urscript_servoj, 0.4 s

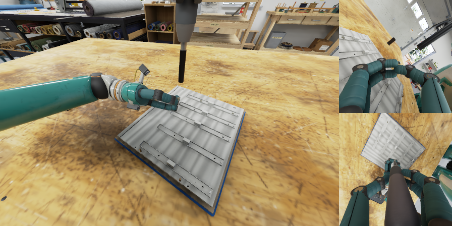R joints 113 29 -79 87 -72 88 62, 407 57 289, -4 0 -100, -94 -33 4, 21, tips 0 -18 143, 12 20 146, -12 19 146. L joints 27 36 -31 82 -47 65 -140, 400 54 95, -4 -100 -2, -65 1 76, 0, tips 0 6 128, 12 -3 130, -12 -3 130. Torso joints 480. Base. Head 15 45. Camera 187 21 277, 68 18 -71, 26 -97 0
servoj([1.9680, 0.5085, -1.3794, 1.5223, -1.2491, 1.5337, 1.0832]) # right
rq_move(213) # right
set_thumb([0.000, -0.018, 0.143]) # right
set_index([0.012, 0.020, 0.146]) # right
set_middle([-0.012, 0.019, 0.146]) # right
servoj([0.4702, 0.6319, -0.5487, 1.4398, -0.8177, 1.1263, -2.4420]) # left
rq_move(255) # left
set_thumb([0.000, 0.006, 0.128]) # left
set_index([0.012, -0.003, 0.130]) # left
set_middle([-0.012, -0.003, 0.130]) # left
set_torso([0.480])
set_base([0.000, 0.000, 0.0000])
set_head([0.2632, 0.7862])

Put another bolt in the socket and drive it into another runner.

servoj([1.9687, 0.5087, -1.3785, 1.5218, -1.2479, 1.5348, 1.0830]) # right
rq_move(244) # right
set_thumb([0.000, 0.004, 0.133]) # right
set_index([0.012, -0.002, 0.137]) # right
set_middle([-0.012, 0.003, 0.140]) # right
servoj([0.4760, 0.6185, -0.5589, 1.4429, -0.8291, 1.1085, -2.4353]) # left
set_thumb([0.000, 0.004, 0.127]) # left
set_index([0.012, -0.002, 0.129]) # left
set_middle([-0.012, -0.002, 0.129]) # left
set_head([0.2607, 0.7854])
